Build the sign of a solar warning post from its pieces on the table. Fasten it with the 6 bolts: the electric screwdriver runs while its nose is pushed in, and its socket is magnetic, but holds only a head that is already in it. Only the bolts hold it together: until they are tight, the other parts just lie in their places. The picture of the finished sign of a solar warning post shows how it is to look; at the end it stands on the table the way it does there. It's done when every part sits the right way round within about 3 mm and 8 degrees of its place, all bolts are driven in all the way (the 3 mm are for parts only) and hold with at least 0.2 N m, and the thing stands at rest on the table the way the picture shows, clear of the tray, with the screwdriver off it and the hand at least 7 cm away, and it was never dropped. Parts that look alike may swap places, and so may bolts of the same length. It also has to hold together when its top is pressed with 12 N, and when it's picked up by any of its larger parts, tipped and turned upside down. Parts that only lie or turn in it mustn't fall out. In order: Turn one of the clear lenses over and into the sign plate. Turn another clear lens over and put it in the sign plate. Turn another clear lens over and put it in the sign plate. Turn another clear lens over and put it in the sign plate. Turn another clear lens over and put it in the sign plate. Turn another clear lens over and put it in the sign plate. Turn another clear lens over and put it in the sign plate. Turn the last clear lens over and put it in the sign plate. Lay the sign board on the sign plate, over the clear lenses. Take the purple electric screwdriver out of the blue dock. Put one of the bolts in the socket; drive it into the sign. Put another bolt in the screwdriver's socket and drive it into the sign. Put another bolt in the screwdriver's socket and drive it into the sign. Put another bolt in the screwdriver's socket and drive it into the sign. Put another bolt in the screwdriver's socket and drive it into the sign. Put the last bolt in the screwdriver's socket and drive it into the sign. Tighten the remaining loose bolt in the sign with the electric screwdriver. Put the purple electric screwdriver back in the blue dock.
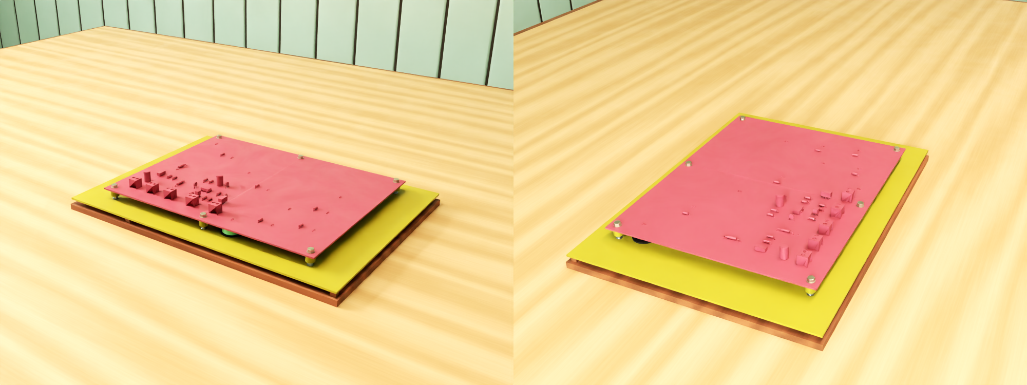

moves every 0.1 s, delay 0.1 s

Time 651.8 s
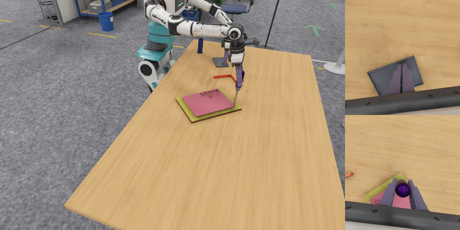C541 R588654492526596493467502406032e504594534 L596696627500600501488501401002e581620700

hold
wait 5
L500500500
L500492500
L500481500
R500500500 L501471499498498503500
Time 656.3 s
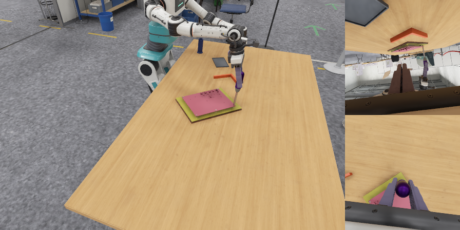C541 R588655492526596493467502406032e504595534 L595661598451526417586501449002e573638707

hold
hold
hold
hold
hold
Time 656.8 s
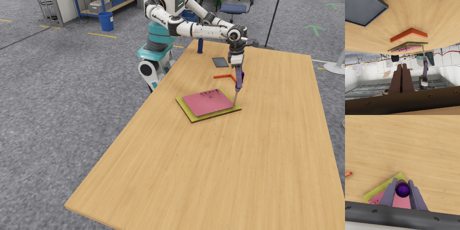C541 R588655492526596493468502405032e504595534 L595661598451526417586501449002e573638707

hold
hold
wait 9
R500504500
R500501500
R500499500
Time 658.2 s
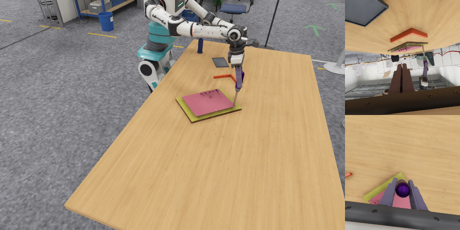C541 R588655492526596493467502406032e504595534 L595661598451526417586501449002e573638707

R500496500 L500500499
R500489500
R500478501
R500469511
R501469524e490486495
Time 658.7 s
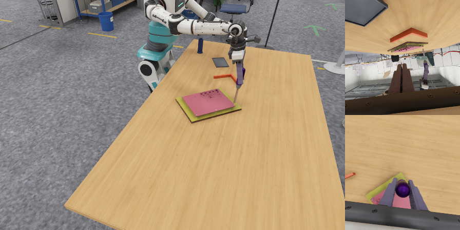C541 R588648493526596493467502406032e505592534 L595661598451526417586502449002e573638707

R503474535
R504481543
R505485547
R504485547
R504485547e501492501
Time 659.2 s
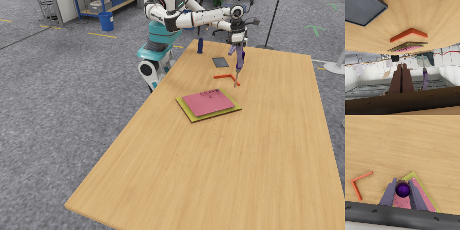C541 R590636517526596492467501406032e500588532 L595661598451526417586502449002e573637707

R505485548
R505485549
R505486548
R505485547
R505485547e514490510
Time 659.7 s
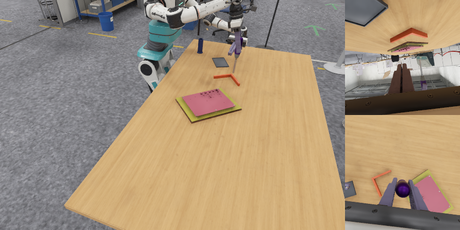C541 R593628544526596492467501406032e505584534 L595661598451526417586502449002e572637707

R505485547
R505485547
R505484548 L500499500
R505485547
R505485547e520487518
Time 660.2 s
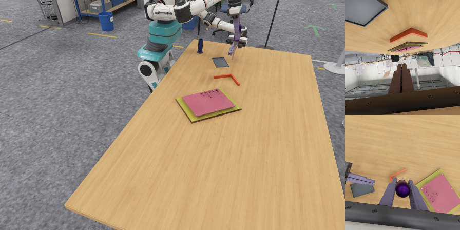C541 R596621568525596493467501406032e513579540 L595661598451526417586502449002e573638707

R504486546
R504489546
R505494547
R504499539
R503502526
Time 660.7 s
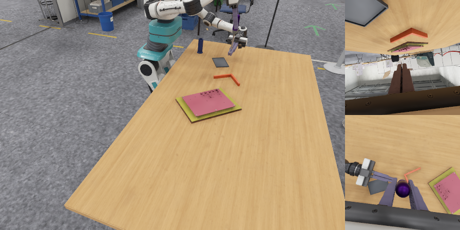C541 R598615595525596492467501406032e526574554 L595661598451526417586502449002e573638707

R502503514e504498507
R501502506
R500500503
hold
hold
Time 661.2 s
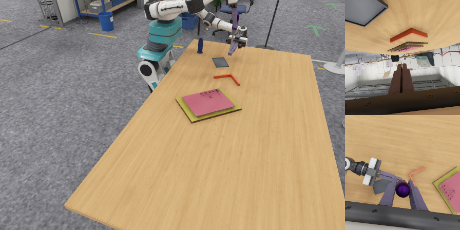C541 R599617600525596493467502406032e528573556 L595661598451526417586502449002e573638707

hold
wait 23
R499503500
R499509499
R500512499
R500510500
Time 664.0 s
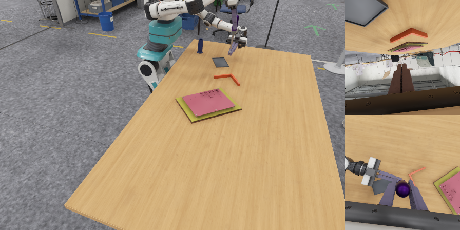C541 R599619599526596493467502406032e528574556 L595661598451526417586502449002e573638707

R499507500
R499504500
R499503500
R500502500
R500502500
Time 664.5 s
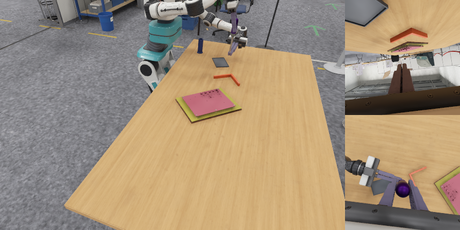C541 R599623599525596493467502406032e528577555 L595661598451526417586502449002e573638707

R500503500
R499503500
R499503500
R499503500
R500503500
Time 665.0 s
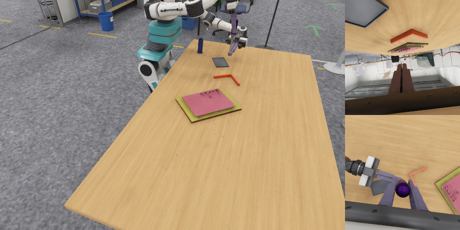C541 R599624599526596493467502406032e527577554 L595662598451527417586502449002e573638707

R500504500
hold
R499504500 L500497500498500501500
R499504500
R500504500 L499497499496500502500
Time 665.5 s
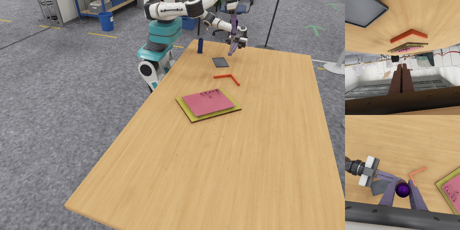C541 R599625599526596493467502405032e527578554 L595662598451526417586502449002e573638707

R500504500 L499498499494500503500
L499498499493500504500
R500504500 L499498499492500505500
L499497498491500505500
R499504500 L499497498491500505500
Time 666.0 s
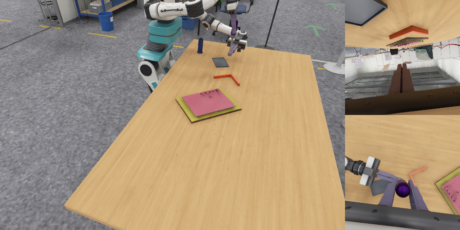C541 R599625599525596493467502405032e528578554 L595662598449514415586502449002e571640704

L499497499492500504500
L500498499493500504500
L499499499496500503500
L500498499498500501500
L500498500
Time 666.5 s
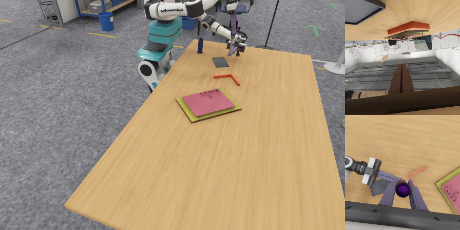C541 R599626599526596493467501406032e528578554 L594661597449501414586502449001e569640698

hold
hold
hold
R500502500
R500500500
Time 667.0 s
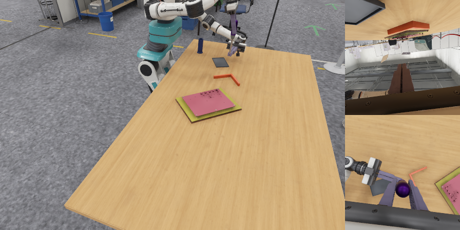C541 R599626599526596493467501406032e527578554 L594661597449501414586501449002e569640698

R500499501
hold
hold
hold
hold
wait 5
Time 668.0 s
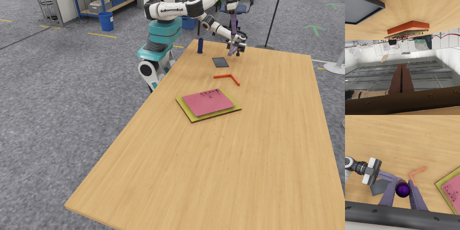C541 R599625599526596492467501406032e528578555 L594661597449501414586501449002e569640698

L500499500500500500514
L500499500500500500512
hold
hold
hold
hold
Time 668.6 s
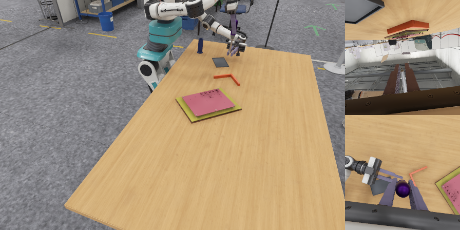C541 R599625599525597493467502406032e528578555 L595661597449501414586501449013e569640698

R499497499 L502502505
R499492498 L507504514
R496490495 L511503524500500498500
R491494488 L512498531500502494500
R487499481 L507494532501503489500
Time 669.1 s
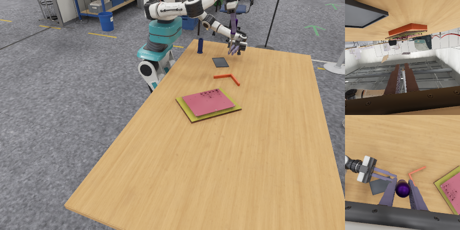C541 R597623598525596493467502406032e527577554 L598662605449502414586499449014e570640701

R485503478e483502481 L500490525502504485500e504499532
R484505477 L495491520502505483500
R483505476 L494490518501505482500
R483505476 L495491518501505482500
R483505476 L495490519502505483500
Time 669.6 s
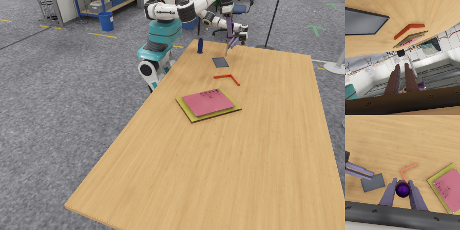C541 R589626585526596493467502406032e517579543 L597657618446521419577475442014e572639716

R482505476 L495490519502505483500
R483505477 L496490518502505483500
R483505477e476503486 L496490518502505483500
R483505476 L496490519502506483500e504487521
R483504476 L496489519503506483500
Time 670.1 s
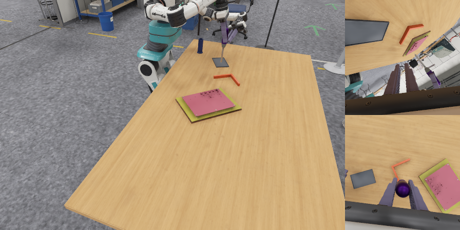C541 R578629570526596493467502405032e501583533 L594651630450544426557453433014e574634732

R483505476 L497489519504506483500
R483505476 L496490519504507484500
R483505476 L496489519504507484500
R483505476 L497490519505507484500
R483505476 L497489519505507484500
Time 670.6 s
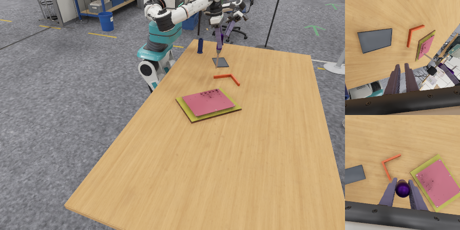C541 R570632558526596493467502405032e489586528 L592646639458563435534444424014e575627739

R482505476 L497489519505507484500
R482504477 L497489520506507485500
R483504477 L497489520507508485500
R483505476 L497490520508508485500
R483505476 L497489520509507486500
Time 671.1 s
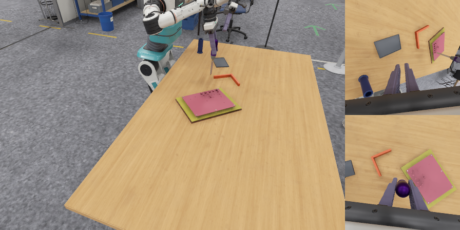C541 R559636543526596493467502405032e472590525 L591640652474583450502449414014e577618746

R483505477 L497488520510507487500
R483506477 L497488521511508488500
R483505476 L497489521512508488500e505476502
R484505476 L497488521513507489500e505468504
R484506477 L497487523514507490500e505465502
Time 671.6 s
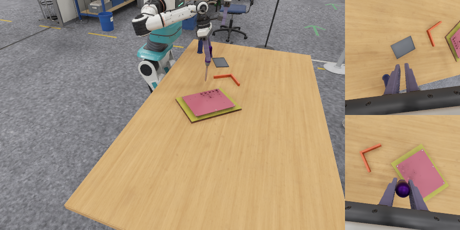C541 R550639530526596493467502405032e459591526 L589634664491596472480471407014e580605748

R486508480 L497488523515507492500e504467499
R490511486e487500502 L496488522515506494500e504469495
R494511492 L496489519514505496500e504474493
R497509496e497504501 L498493513511504498500
R500504499 L499495508507502498500e502487494
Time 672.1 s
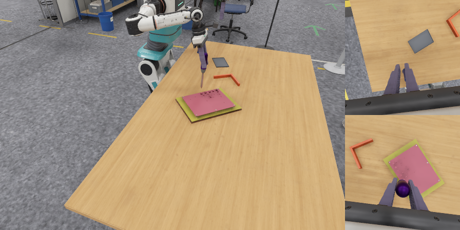C541 R545644523526596493467502406032e453591527 L588628674500600496468496405014e581591746

R500503501e500503500 L499498505e499487501
R500501501 L499498503501500500500
Le498494502
Re500500500
hold
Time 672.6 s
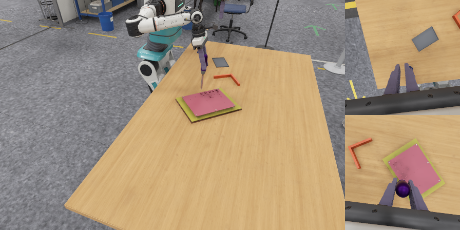C541 R545646523526596493467502406032e453593527 L587628676501600501467502406014e581586746

hold
hold
hold
L500499500
hold
hold
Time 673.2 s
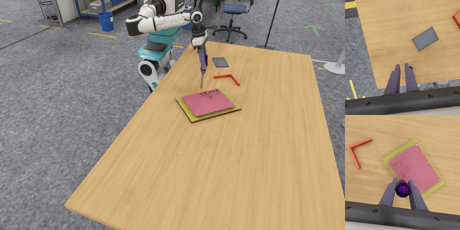C541 R545646523526596493467502406032e453592527 L587628676501600501467501406014e581585746

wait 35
R500502500
R500508500
R500511500
R499509500
R500506500
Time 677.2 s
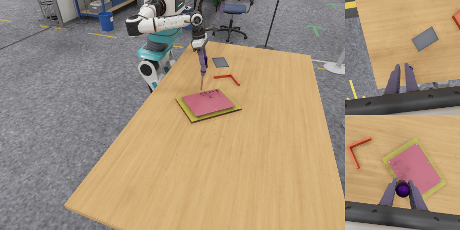C541 R545649523525596493467502406032e452592527 L587627676501600501467501406014e581585746

R500504500
R500502500
R500501500
R500501500
hold
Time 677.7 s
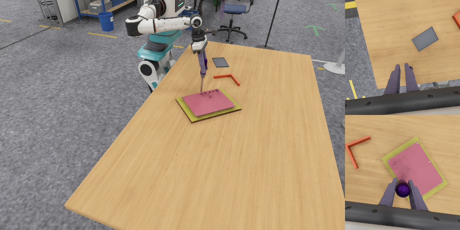C541 R545652523526596493467502406032e452593527 L587627676501600501467501406014e581585746

R500500500
R500500500
R499501500
R499501500
R500501500
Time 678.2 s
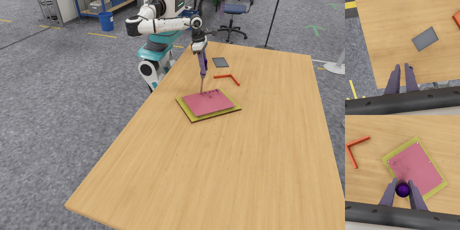C541 R545653522526596493467502406032e452593527 L587627676501600501467501406014e581585746

R500501500
R500501500
R500501501
R499501501
R499501500
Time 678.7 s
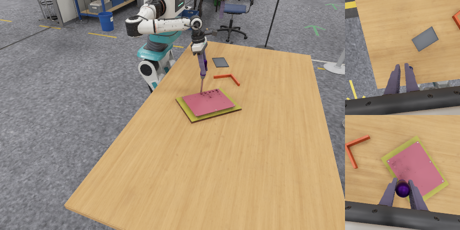C541 R545654523526596493467502406032e452593527 L587627676501600501467501406014e581585746

hold
R500502500
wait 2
R500501500
R499499500
R499498500
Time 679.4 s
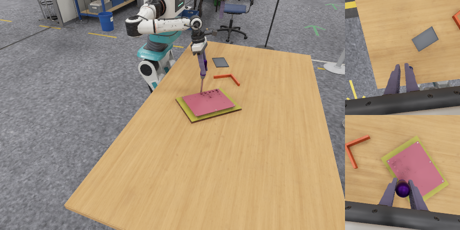C541 R545654523526596493467502406032e452593527 L587627676501600501467501406014e581585746

hold
R500498500
hold
hold
hold
hold
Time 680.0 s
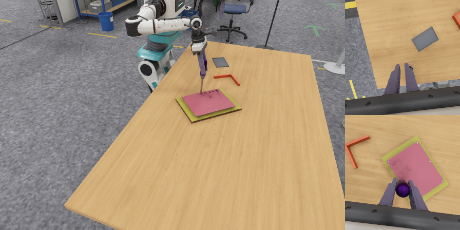C541 R545653523526596493467502406032e452593527 L587627676501600501467501406014e581585746

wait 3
R500500500
R500501500
R500502500
R500502500
R500503500
R499504500
R499504500
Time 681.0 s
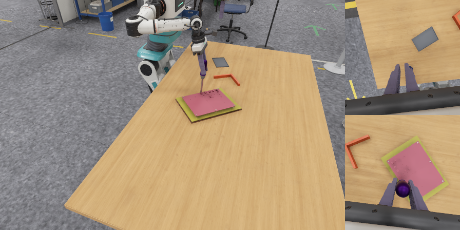C541 R545654523526596493467502406032e452593527 L587627676501600501467501406014e581585746

R499504500
hold
R500504500
R500505500
hold
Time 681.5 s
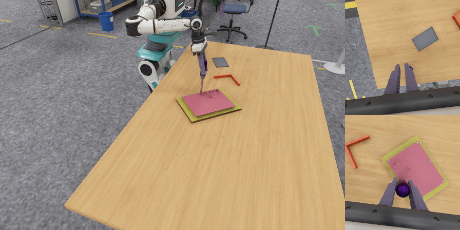C541 R545654523526596493467502406032e452593527 L587627677501600501467501406014e581585746

R499505500
hold
R500506500
R500507500
hold
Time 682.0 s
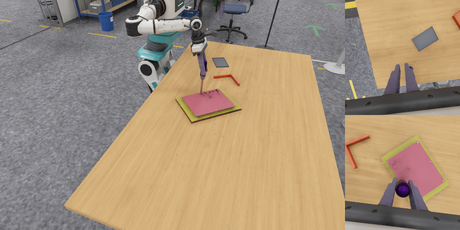C541 R545655523526596493467502406032e452593527 L587627677501600501467501406014e581585746

R499507500
hold
hold
R500507500
hold
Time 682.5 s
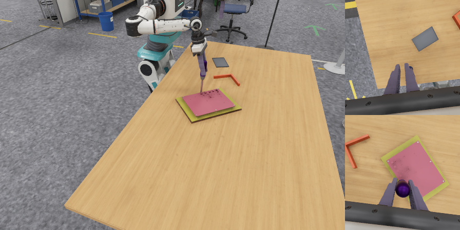C541 R545655523526596493467502406032e452593527 L587627677501600501467501406014e581585746

R500508500
hold
hold
hold
hold
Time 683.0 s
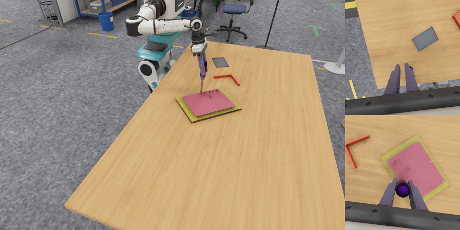C541 R545655523526596493467501406032e452593527 L587627677501600501467501406014e581585746

hold
hold
hold
hold
hold
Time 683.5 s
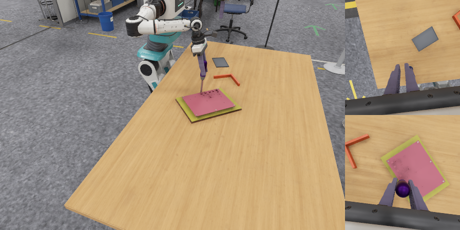C541 R545655523526596493467501406032e452593527 L587627677501600501467501406014e581585746

hold
hold
hold
hold
hold
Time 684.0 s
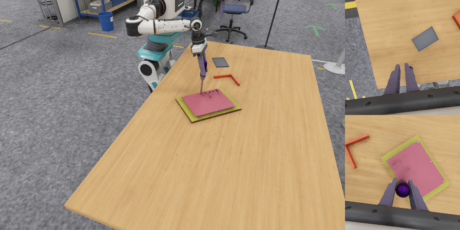C541 R545655523526596493467501406032e452593527 L587627677501600501467501406014e581585746

hold
hold
hold
hold
hold
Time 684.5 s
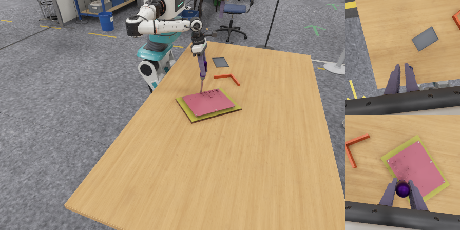C541 R545655523526596493468501405032e452593527 L587627677501600501467501406014e581585746

hold
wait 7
R499503500
R499500500
R500497500
R500495500
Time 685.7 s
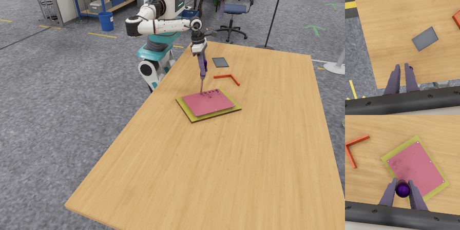C541 R545655523526596493467502406032e452593527 L587627676501600501467501406014e581585746

R500486500
R500475500
R510473505
R524477510e528495496
R536484514
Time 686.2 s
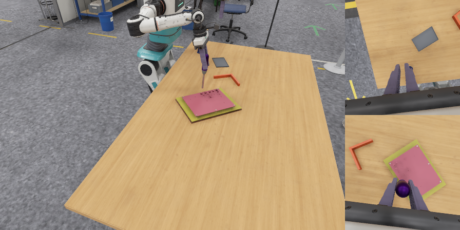C541 R550644525525596493467502406032e458592526 L587627676501600501467502406014e581585746

R543491517e544495498
R544496517 Le500504499
R541499517e541497503
R527506511 Le500503499
R512512505e508499501
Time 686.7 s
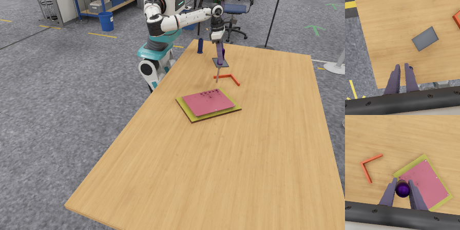C541 R571642533525597493467502406032e479591526 L588627676501600501467501406014e581585746

R502513501
R500503500
R499502500
hold
hold
hold
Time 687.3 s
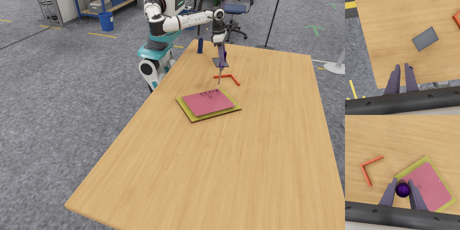C541 R572646533526596493467502406032e481591526 L587627676501600501467501406014e581584746

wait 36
R500504500
R500511500
R499513499
R499510500
R500506500
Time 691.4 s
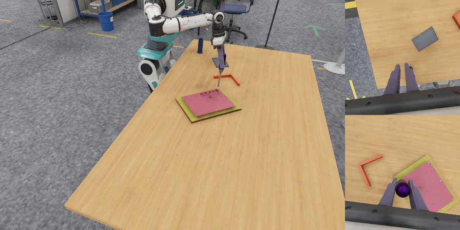C541 R572650533525596493467502406032e480593526 L587627676501600501467501406014e581584746

R500504500
R500503500
hold
R500501500
R500502501
